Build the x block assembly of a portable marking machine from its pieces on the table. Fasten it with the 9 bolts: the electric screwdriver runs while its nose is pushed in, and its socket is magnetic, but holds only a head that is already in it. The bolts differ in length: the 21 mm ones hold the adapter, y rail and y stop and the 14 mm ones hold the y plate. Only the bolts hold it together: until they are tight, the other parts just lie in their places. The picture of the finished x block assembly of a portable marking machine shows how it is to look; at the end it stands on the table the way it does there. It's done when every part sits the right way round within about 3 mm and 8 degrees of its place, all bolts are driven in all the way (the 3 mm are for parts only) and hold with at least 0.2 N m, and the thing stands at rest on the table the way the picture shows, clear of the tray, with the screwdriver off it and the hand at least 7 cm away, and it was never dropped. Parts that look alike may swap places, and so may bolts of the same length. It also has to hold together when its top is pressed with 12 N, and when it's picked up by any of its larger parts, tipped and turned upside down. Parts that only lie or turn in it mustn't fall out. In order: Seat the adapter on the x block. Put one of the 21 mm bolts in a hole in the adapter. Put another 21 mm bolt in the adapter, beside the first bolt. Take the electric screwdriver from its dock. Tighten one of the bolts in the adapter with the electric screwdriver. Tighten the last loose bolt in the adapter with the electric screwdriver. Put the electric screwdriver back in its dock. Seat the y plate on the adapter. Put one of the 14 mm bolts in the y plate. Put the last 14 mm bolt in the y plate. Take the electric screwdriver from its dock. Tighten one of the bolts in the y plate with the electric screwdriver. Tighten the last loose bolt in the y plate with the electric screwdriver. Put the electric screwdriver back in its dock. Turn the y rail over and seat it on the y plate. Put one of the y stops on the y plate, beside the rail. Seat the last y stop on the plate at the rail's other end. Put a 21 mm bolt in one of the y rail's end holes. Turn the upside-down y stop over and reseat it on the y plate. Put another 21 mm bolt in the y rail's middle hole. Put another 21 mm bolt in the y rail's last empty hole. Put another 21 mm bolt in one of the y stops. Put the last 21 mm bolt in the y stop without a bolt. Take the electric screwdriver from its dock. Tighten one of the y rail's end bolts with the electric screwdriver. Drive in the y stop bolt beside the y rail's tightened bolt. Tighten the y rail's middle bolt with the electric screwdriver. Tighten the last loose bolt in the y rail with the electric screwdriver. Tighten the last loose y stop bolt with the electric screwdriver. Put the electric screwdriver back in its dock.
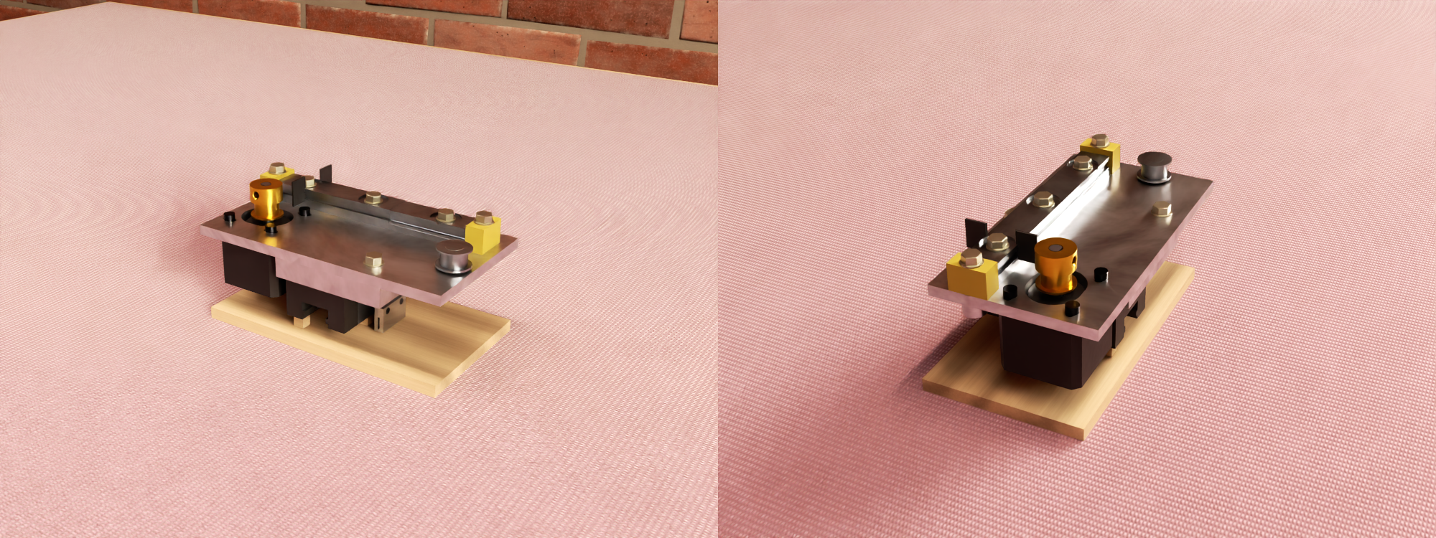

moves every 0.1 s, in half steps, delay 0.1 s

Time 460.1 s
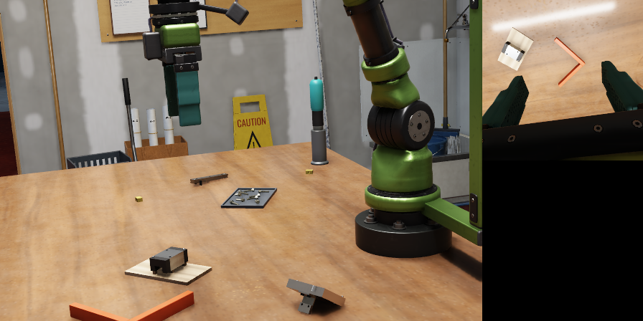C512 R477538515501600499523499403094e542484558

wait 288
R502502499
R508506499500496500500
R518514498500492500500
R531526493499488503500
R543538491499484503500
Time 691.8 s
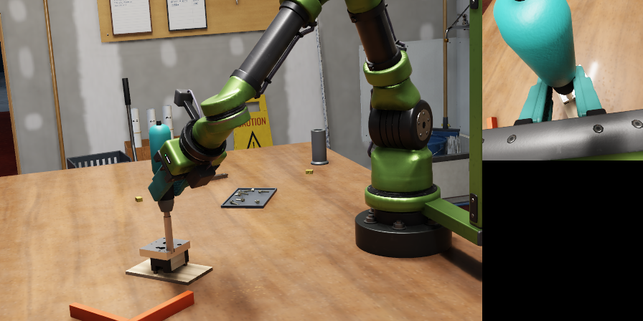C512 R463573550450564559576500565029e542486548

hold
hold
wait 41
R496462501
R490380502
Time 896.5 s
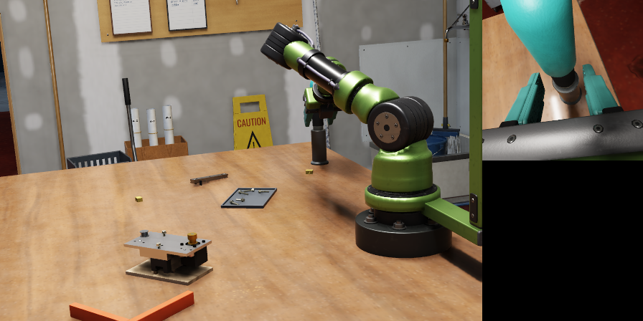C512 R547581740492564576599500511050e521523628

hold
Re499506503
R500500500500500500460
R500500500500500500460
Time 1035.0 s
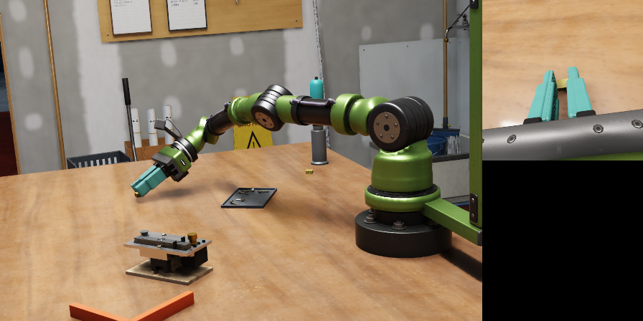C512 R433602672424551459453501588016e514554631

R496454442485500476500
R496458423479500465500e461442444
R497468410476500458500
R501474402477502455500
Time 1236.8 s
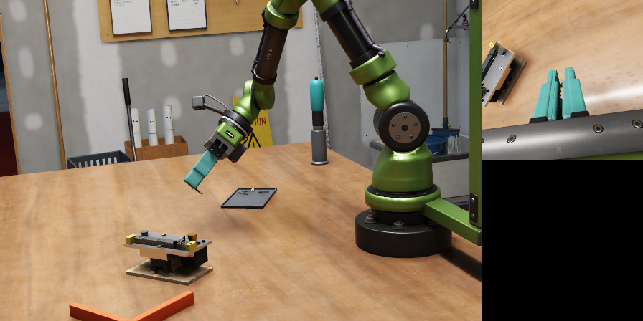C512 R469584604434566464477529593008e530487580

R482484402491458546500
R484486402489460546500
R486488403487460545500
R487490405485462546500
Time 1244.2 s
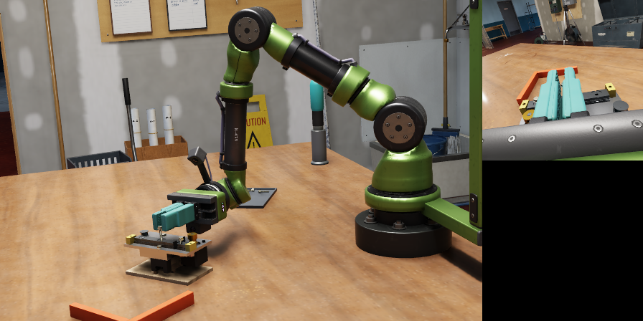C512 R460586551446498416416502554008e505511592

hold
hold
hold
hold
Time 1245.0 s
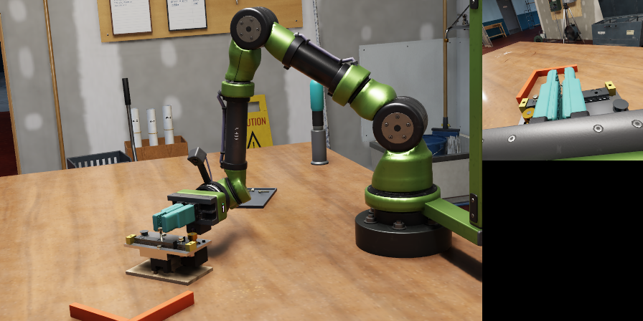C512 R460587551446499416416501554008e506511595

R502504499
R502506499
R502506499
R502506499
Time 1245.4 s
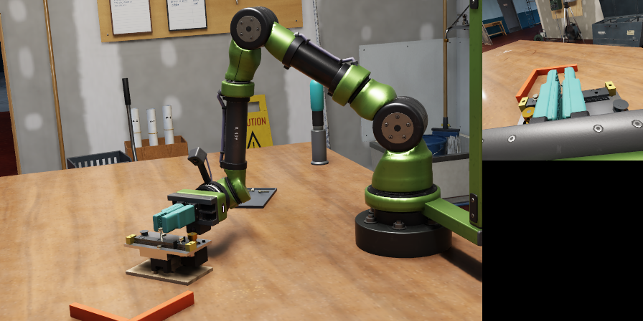C512 R460587551447500415415500553008e506511595

R502506499
R502506499
R502506499
R502506499
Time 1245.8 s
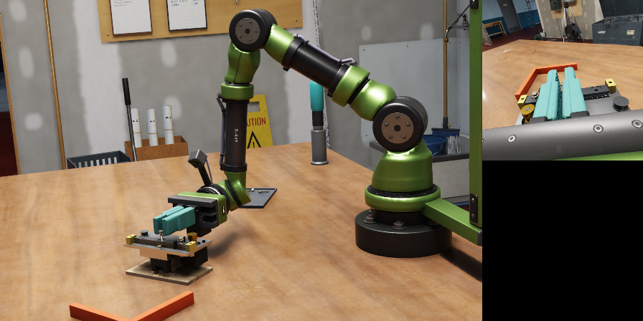C512 R460588551447500415415500553008e505512595

R502506499
R502506499
R502508499
hold
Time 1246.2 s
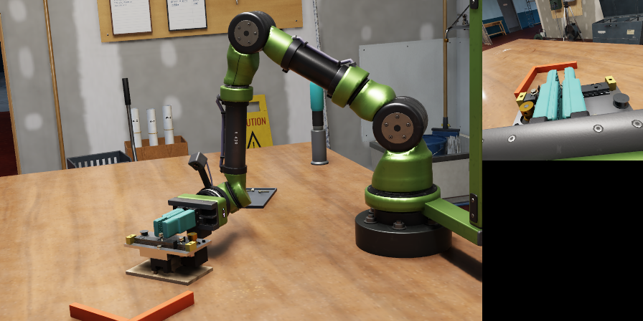C512 R460590551447500415415500553008e505513595

R502506499
R502508499
hold
hold
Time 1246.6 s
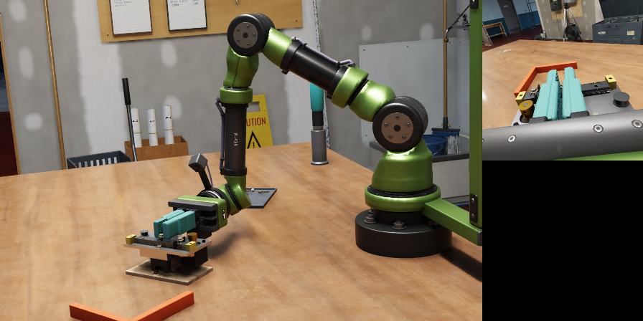C512 R460590551447499415415500553008e504514596

hold
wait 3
Re505502515
hold
R502504499501500497515
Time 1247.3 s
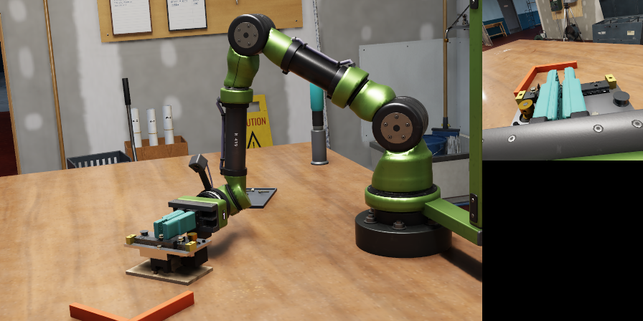C512 R460590551447499415415500553008e505514597

R501504497501500497508
hold
R500502500
hold
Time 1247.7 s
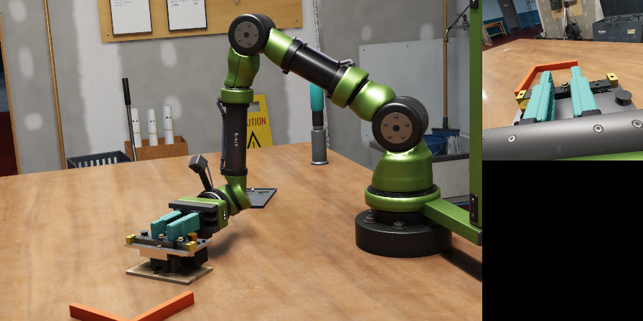C512 R461591551447500415415501553023e505514598

hold
hold
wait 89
R500498500
R501494504
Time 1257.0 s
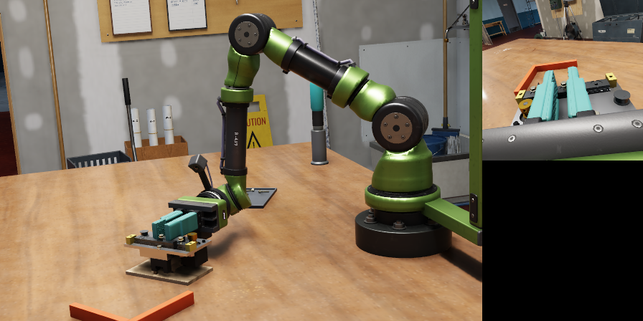C512 R460590551447500415415501553016e505514598

R505486507501500502500
R508476516505502502500
R510468528511504507500
R510468545523506511500
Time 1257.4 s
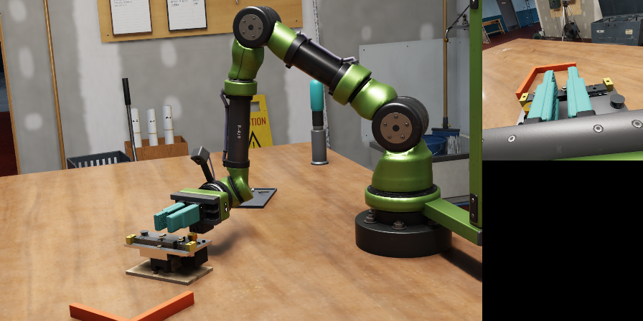C512 R462587554446501416416498554016e507511598

R509472561536508517500
R507480574549510523500
R506488583558510526500
R508496586564508526500
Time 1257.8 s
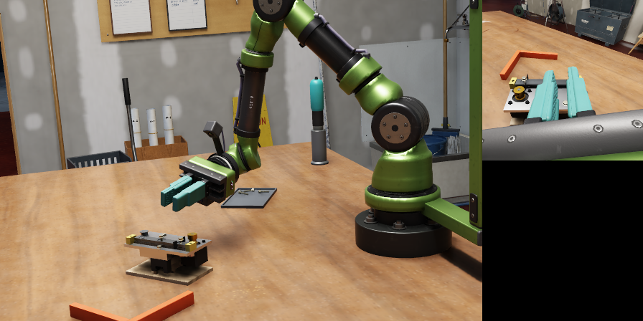C512 R463581567439517422422471555016e517500596

R511502590566504525496
R512504591567500521500
R512502593567498516500
R514504597569494514506
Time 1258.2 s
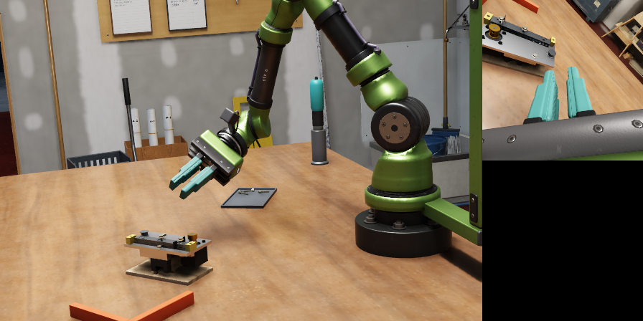C512 R466581587433541438431436533016e528491594

R517510600569490509500
R520512603567484503500
R523512604565480498500
R525512606564478494500
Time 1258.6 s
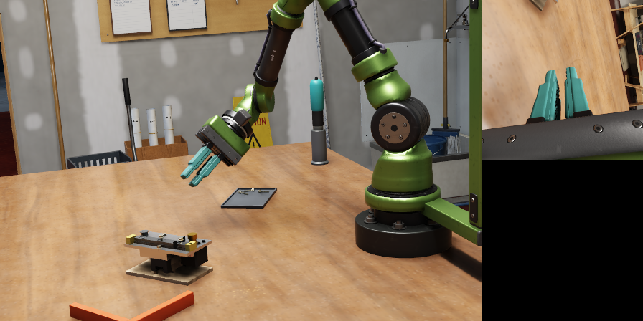C512 R469583608435563458434425490012e535487592

R528514602562474490500
R530516602558470485500
R532518601553468481500
R536520600548466479500
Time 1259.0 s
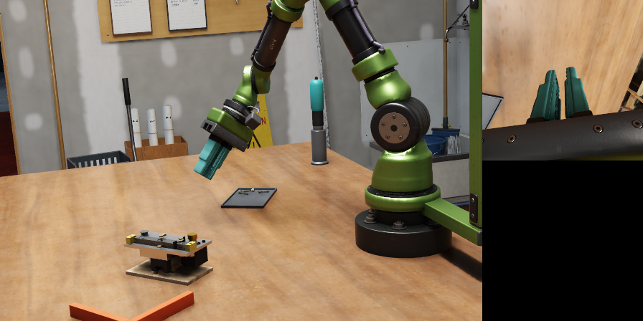C512 R475586630447582478436445447012e536487592

R538522599542462476500
R539524597537460472500
R543524595532458470500
R544524593525458468500
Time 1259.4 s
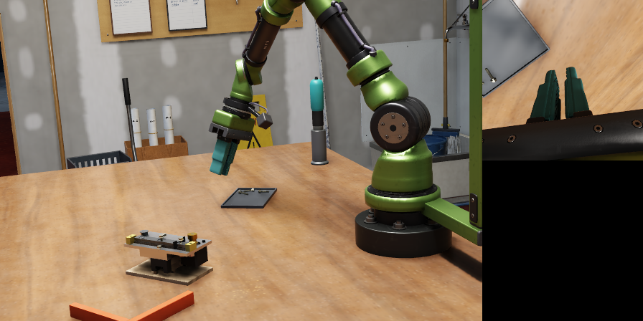C512 R483591651468594493448476418012e530491597

R543526591518458468500
R540524581513462470500
R535520568509468473500
R526514548506476481500
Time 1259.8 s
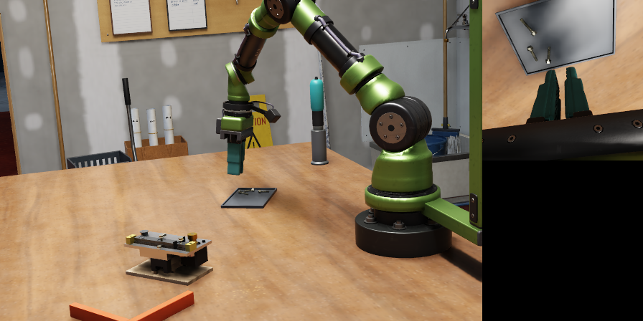C512 R492596670491600498473496404012e523500606

R515510531504484488500
R505504515
R501502504501498497500
hold
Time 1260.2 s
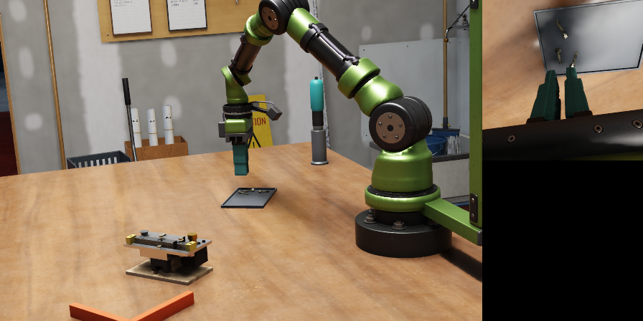C512 R495598675499600500482500402012e520505610

hold
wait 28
R503502501
R506508500
R510518498499502503500
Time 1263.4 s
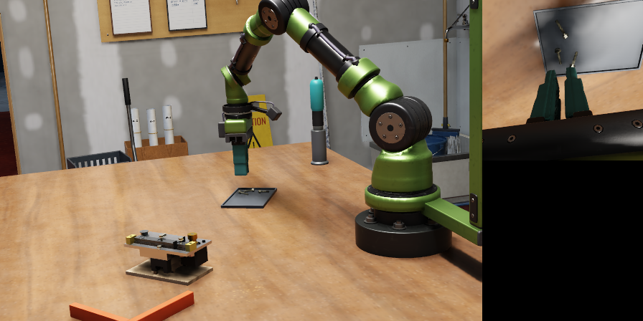C512 R495598675499600500482500402012e520505610

R516528498499502504500
R521534499501502504500
R517534500501500504500
R511528500
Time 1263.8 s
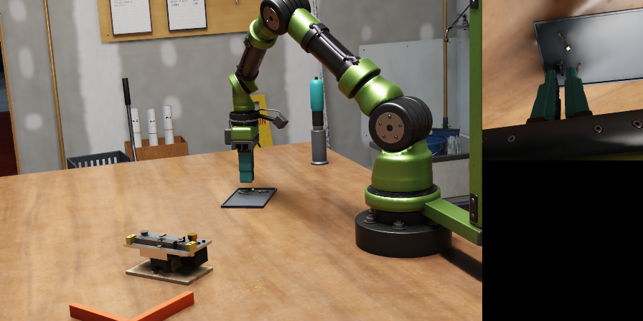C512 R498603675497600500481500402012e521505612

R504520501
R503512501
R503508501
R504504501
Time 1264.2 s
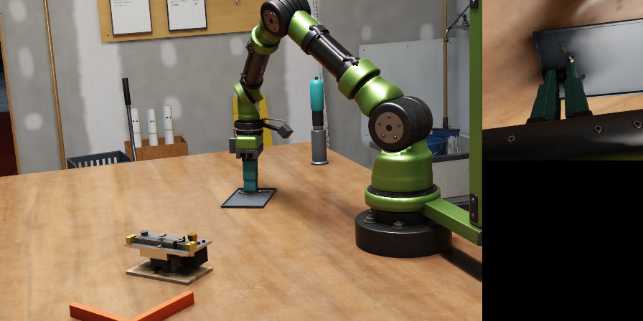C512 R500608675496600500481500402012e521506614

R508502497
R509500497
R512500498e499498496
R510502498
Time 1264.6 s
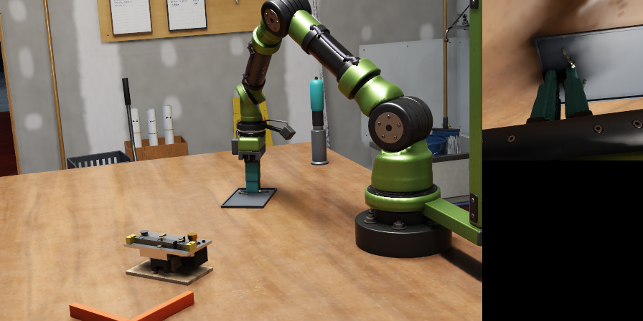C512 R501609675496600501481500402012e522506614

R506504498
hold
hold
R502502499500500500488
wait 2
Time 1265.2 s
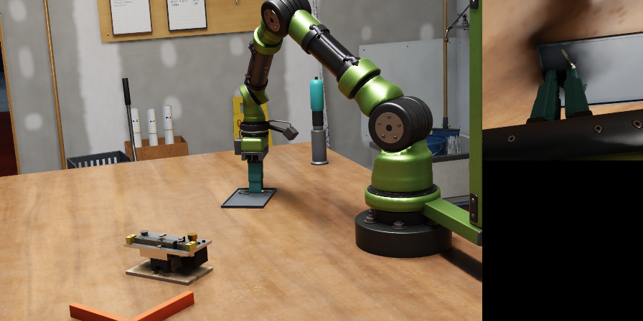C512 R503609675496600501481500402012e521506613

R500502500
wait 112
R500500500
R500492500
R499478496498502501500
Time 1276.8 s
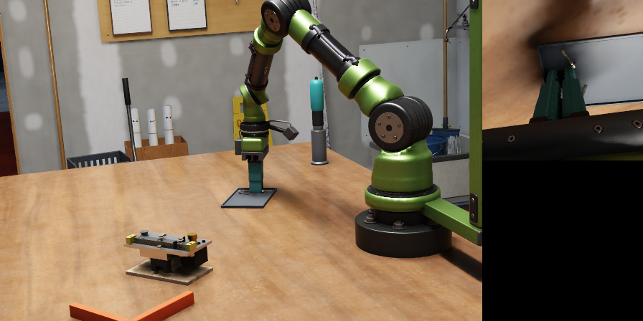C512 R503609675496600501481500402008e522506613

R493464488495504504500
R487456475491508505500
R476452456484514508500
R466454440476520509500
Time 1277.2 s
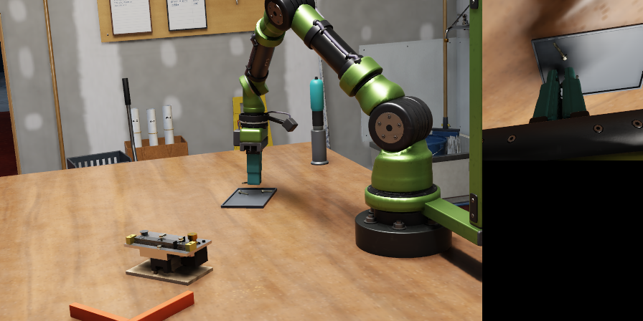C512 R501602672494600497478496402008e524502611

R458458424470524511500
R454464413463526509500
R450472408460528506500
R451476405458528500500
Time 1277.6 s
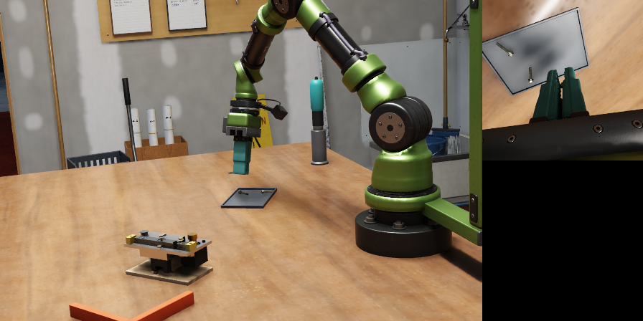C512 R493593657485596478463474411008e526498607

R453476400456526495500
R458476396454524491500
R462478395452522485500
R465480396452520479500
